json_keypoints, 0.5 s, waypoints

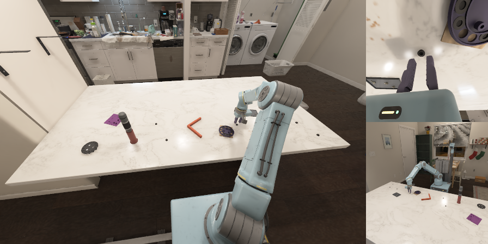R 591 -266 793, -2 0 -100, -5 100 0, 23. Base. Camera 21 175 1396, 71 -8 -70, -12 -99 0
{"arm": {"points": [592.9, -266.4, 913.5, 592.1, -287.9, 793.4, 590.1, -244.9, 793.5]}, "base": [0.0, 0.0, 0.000]}

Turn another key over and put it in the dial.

{"arm": {"points": [658.4, -267.1, 900.9, 593.4, -283.0, 799.0, 597.1, -240.2, 799.0]}}
